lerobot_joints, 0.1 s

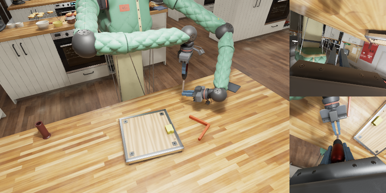R joints 82 15 -95 106 -100 85 -130, 630 152 274, 0 0 -100, 67 -74 0, 32. L joints 55 41 -84 81 139 -91 68, 638 157 107, -74 -62 -26, 64 -77 -1, 12. Torso joints 822. Base. Camera 1390 -357 821, -74 24 -63, 36 93 -7
{"right_j1.pos": 82.3, "right_j2.pos": 15.2, "right_j3.pos": -95.2, "right_j4.pos": 106.3, "right_j5.pos": -99.8, "right_j6.pos": 85.3, "right_j7.pos": -130.3, "right_grip.pos": 29, "left_j1.pos": 54.8, "left_j2.pos": 41.3, "left_j3.pos": -84.5, "left_j4.pos": 80.9, "left_j5.pos": 138.8, "left_j6.pos": -90.8, "left_j7.pos": 67.6, "left_grip.pos": 11, "t1.pos": 822.0, "forward.pos": 0.0, "left.pos": 0.0, "turn_left.pos": 0.0}

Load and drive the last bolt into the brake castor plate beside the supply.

{"right_j1.pos": 82.4, "right_j2.pos": 15.2, "right_j3.pos": -95.2, "right_j4.pos": 106.4, "right_j5.pos": -99.7, "right_j6.pos": 85.3, "right_j7.pos": -130.3, "right_grip.pos": 0, "left_j1.pos": 54.8, "left_j2.pos": 41.2, "left_j3.pos": -84.4, "left_j4.pos": 80.8, "left_j5.pos": 138.8, "left_j6.pos": -90.9, "left_j7.pos": 67.6, "left_grip.pos": 11, "t1.pos": 822.1, "forward.pos": 0.0, "left.pos": 0.0, "turn_left.pos": 0.0}
